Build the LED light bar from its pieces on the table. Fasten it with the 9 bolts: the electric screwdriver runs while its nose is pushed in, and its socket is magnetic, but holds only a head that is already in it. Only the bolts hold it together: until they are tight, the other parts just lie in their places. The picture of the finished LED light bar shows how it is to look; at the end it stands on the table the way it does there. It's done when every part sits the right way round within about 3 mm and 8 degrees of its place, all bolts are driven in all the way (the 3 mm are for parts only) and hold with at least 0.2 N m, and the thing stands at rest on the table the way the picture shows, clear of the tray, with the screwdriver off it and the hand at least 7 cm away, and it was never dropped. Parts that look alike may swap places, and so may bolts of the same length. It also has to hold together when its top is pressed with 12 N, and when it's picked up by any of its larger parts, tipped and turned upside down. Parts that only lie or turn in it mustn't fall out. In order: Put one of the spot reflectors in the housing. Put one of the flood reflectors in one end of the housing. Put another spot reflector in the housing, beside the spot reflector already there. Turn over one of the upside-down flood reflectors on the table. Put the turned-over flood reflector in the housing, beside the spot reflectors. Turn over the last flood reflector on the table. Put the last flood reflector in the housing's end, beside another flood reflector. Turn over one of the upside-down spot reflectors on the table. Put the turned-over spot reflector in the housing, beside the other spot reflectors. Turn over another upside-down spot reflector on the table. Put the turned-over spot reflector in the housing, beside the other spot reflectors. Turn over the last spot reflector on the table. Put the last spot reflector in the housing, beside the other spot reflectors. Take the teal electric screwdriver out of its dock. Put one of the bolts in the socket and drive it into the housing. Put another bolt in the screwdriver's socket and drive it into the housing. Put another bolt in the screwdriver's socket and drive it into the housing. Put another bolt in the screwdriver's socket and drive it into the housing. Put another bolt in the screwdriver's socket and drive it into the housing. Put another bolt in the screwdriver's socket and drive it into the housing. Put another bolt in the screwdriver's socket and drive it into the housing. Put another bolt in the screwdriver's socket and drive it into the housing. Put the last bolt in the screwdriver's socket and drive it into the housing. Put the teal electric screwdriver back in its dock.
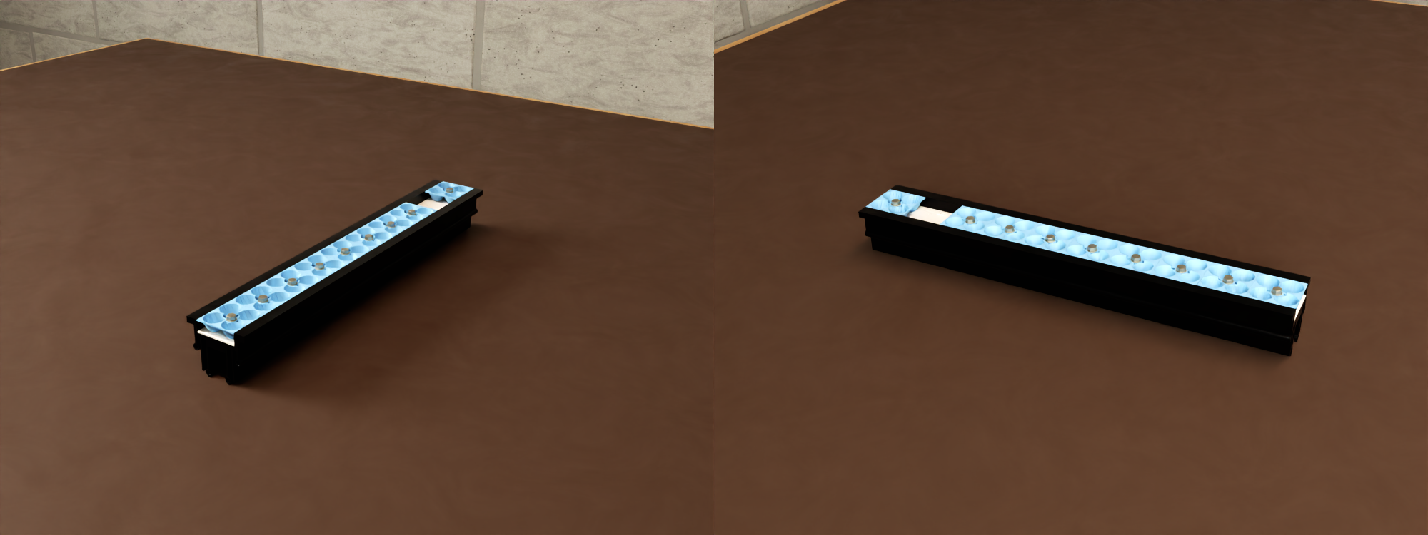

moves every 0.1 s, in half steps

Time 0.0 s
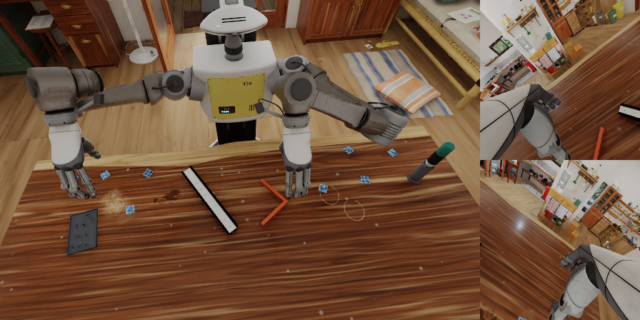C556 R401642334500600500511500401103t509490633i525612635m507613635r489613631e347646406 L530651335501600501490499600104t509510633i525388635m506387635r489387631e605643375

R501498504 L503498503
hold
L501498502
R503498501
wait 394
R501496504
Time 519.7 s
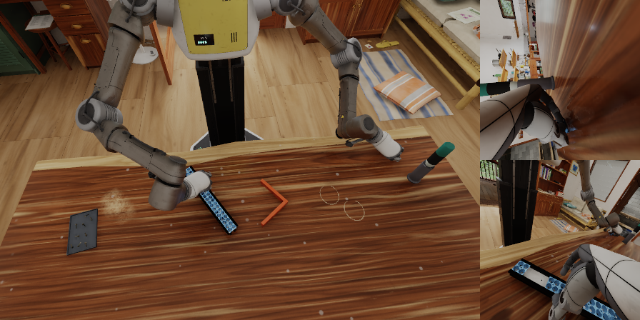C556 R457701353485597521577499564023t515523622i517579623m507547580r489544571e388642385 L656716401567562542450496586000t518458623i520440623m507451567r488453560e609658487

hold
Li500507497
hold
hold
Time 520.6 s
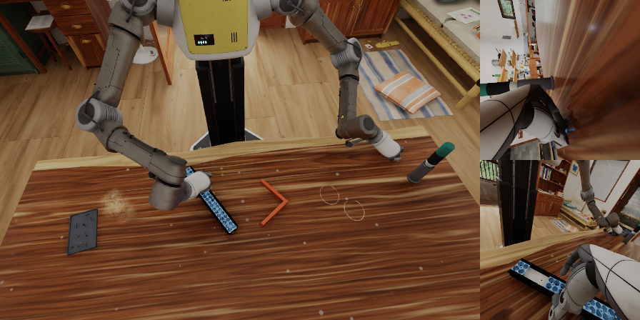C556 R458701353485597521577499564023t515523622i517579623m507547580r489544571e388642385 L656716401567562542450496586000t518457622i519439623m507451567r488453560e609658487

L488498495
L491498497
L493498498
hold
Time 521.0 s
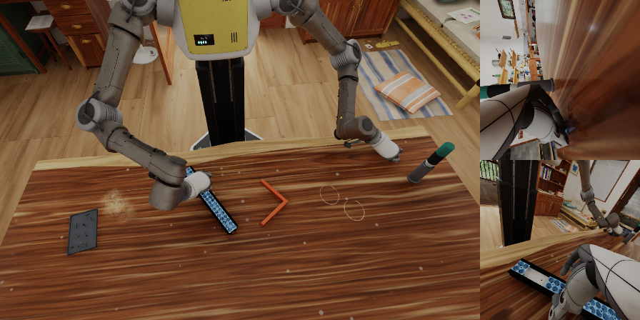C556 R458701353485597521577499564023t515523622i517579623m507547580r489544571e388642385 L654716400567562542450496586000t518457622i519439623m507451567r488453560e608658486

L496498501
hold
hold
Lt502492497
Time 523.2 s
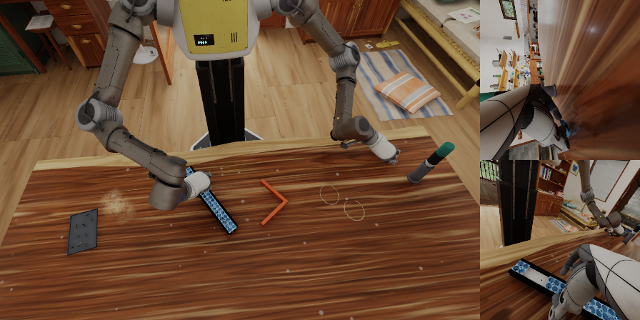C556 R458701353485597521577499564023t515523622i517579623m507547580r489544571e388642385 L649714397565564541450496586004t517463622i518433624m507452574r489456568e607660485

L497482505488500521500t500503500i500498500m500500502r500500504
L506486511483498526500t499506500i499495500m500500502
L509490514481496531500t500502500i500498500m500500502
L509490516479498534500t499504500i499496500m500500502r500500501
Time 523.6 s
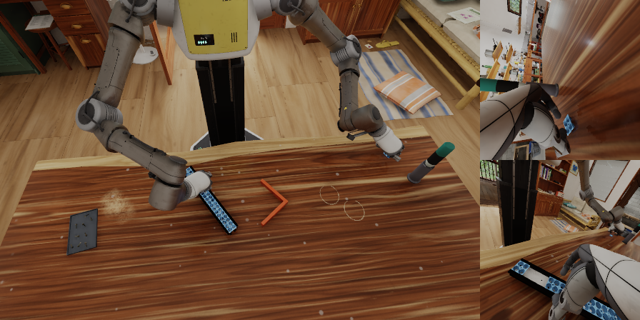C556 R458701353485597521577498564023t515523622i517579623m507547580r489544571e388642385 L649712398550580533449497586011t517468622i518429624m507452576r489456571e609657491

L511490515479498534500t500502500i500499500m500500502e514476538
L513492515479498532500t500503500i500498500m500500502
L511494515479498532500m500500502
L511492515479498532500t500503500i500498500m500500502
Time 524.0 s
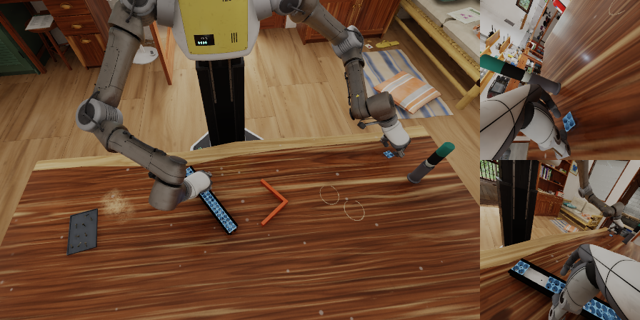C556 R458701353485597521577498564023t515523622i517579623m507547580r489544571e388642385 L651712400529594520449497586015t516471622i518427624m507453578r489456571e611652499

L511492515479498532500m500500502
L511492515479498532500t500503500i500498500
L511494515479498534500
L513494515479498534500t500502500i500498500
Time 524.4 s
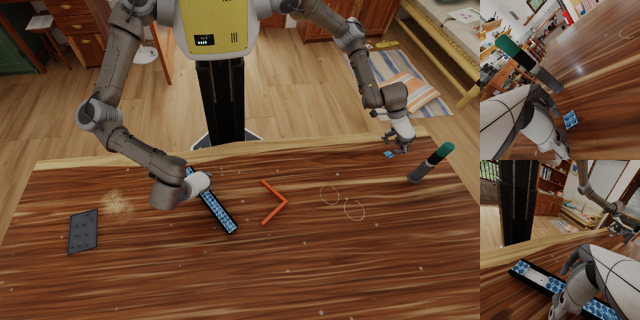C556 R458701353485597521577498564023t515523622i517579623m507547580r489544571e388642385 L653711402505600506448498586019t516474622i518425624m507453580r489456571e612647506

L513494515479498532500
L511496515479498532500t499502500i499498500
L509496516481498531500
L509496516480498529500t499503500i499498500
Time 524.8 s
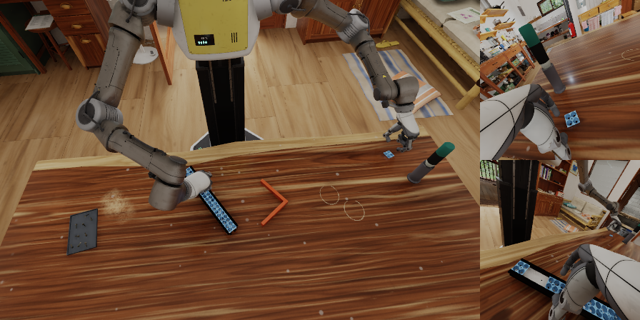C556 R458701353485597521577499564023t515523622i517579623m507547580r489544571e388642385 L654710404484599493448498585021t515475622i517423624m507453580r489456571e614641510

L511496513481498527500t500502500
L507496510485498519500
L502496508493498513500
Le507492496
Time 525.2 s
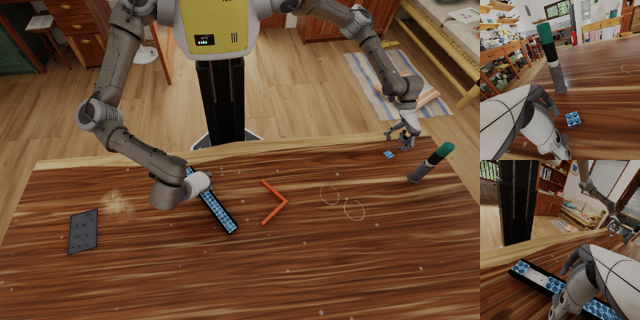C556 R458701353485597521577499564023t515523622i517579623m507547580r489544571e388642385 L655710406470594482447499585024t515477622i517422624m507453580r489456571e616638512

hold
L496498501498500501500
hold
L499498503500500500500
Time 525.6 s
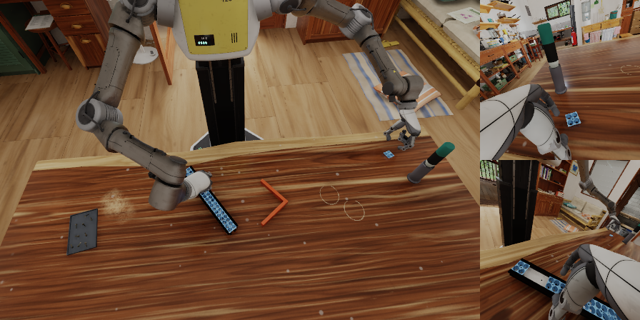C556 R458701353485597521577499564023t515523622i517579623m507547580r489544571e388642385 L655710406469593482447499585024t515477622i517422624m507453580r489456571e616637512

hold
hold
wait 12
L497500497500502500500
L494502489500506500500
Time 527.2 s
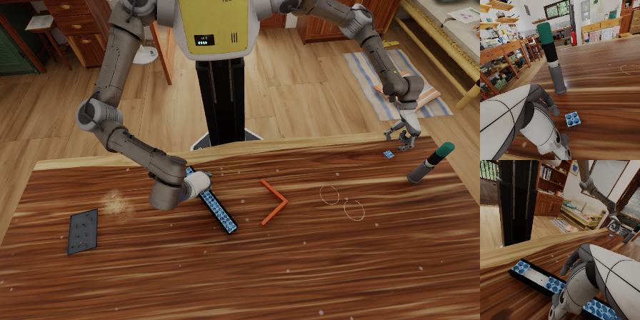C556 R458701353485597521577499564023t515523622i517579623m507547580r489544571e388642385 L655710405469593482448499585024t515477622i517422624m507453580r489456571e617637511

L491508480499510498500t500499500i500501500
L488516470500514500500
L487520471500516500500
L491520478500512500500
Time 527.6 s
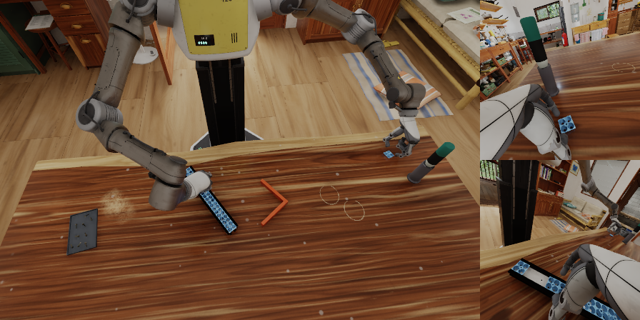C556 R458701353485597521577499564023t515523622i517579623m507547580r489544571e388642385 L653714399468594486457499590023t515476622i517423624m507453580r489456571e618639505

L494518489
L497512497
L499506503
hold
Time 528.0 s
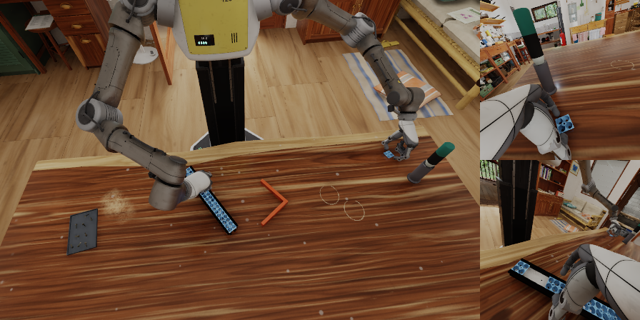C556 R458701353485597521577499564023t515523622i517579623m507547580r489544571e388642385 L653717398467593486457499590022t515476622i517423624m507453580r489456571e618641502

L498498501
Lt500498500i500502500
Lt501495500i501506500
Lt502492500
Lt501495500i501506500
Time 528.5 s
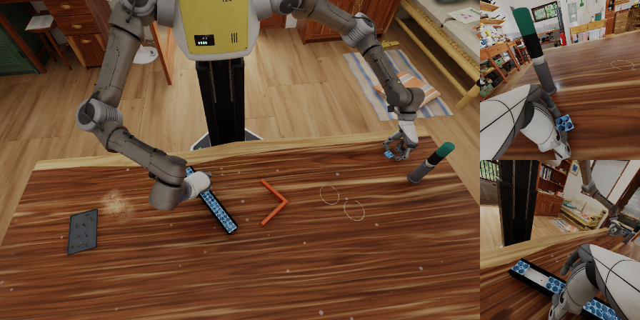C556 R458701353485597521577499564023t515523622i517579623m507547580r489544571e388642385 L653717398467593486457499590015t516471622i518428624m507453580r489456571e618641502

Lt501495500i501506500
Lt500498499i500503499
Lt500496499i500504498m500500497r500500497
L497496503
L497494503t501495499i501505498m500500496r500500497
